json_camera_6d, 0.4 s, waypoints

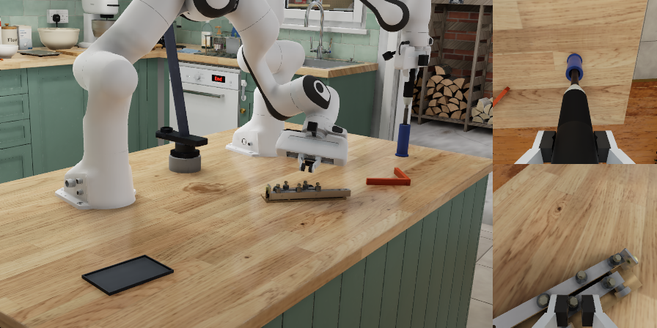R 166 9 1672, -28 76 -59, -96 -17 23, 11. L 565 -299 2112, -4 96 27, 65 -18 74, 33. Camera 1295, 3 -96 -27
{"right": {"position": [0.166, 0.009, 1.672], "rotation": [-0.078, -0.628, -0.774, -0.958, -0.168, 0.233], "gripper": 0.011}, "left": {"position": [0.565, -0.299, 2.112], "rotation": [-0.762, -0.200, 0.616, 0.646, -0.181, 0.741], "gripper": 0.033}}

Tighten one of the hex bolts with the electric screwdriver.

{"right": {"position": [0.159, -0.005, 1.666], "rotation": [-0.104, -0.364, -0.925, -0.979, -0.125, 0.159], "gripper": 0.000}, "left": {"position": [0.561, -0.339, 2.091], "rotation": [-0.761, -0.202, 0.617, 0.648, -0.177, 0.741], "gripper": 0.000}}
